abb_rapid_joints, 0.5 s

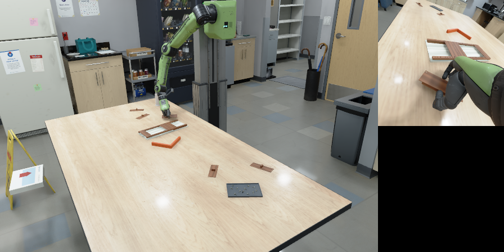R joints -46 28 50 30 56, -9 -408 9, 5 23 -97, 90 -43 -6, 21, tips 17 22 106, 17 72 107, 6 44 65, -10 42 57. Torso joints 917. Base. Camera 1806 -1165 778, -82 41 -40, 46 89 -4
MoveAbsJ [-46.1,27.5,50.1,30.5,56.4], vmax, fine, tool0;
g_MoveTo 20.7;
Set_thumb [17.0,22.5,106.0];
Set_index [17.1,71.8,107.3];
Set_middle [6.5,44.5,64.5];
Set_ring [-9.8,42.2,57.4];
Set_torso [917.0];
Set_base [0.0,0.0,0.0];

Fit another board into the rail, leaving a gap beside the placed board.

MoveAbsJ [-49.7,29.5,55.0,30.3,59.1], vmax, fine, tool0;
g_MoveTo 5.7;
Set_thumb [17.1,24.8,105.1];
Set_index [17.7,68.0,105.9];
Set_ring [-9.7,41.4,58.0];
Set_base [0.1,0.0,0.0];
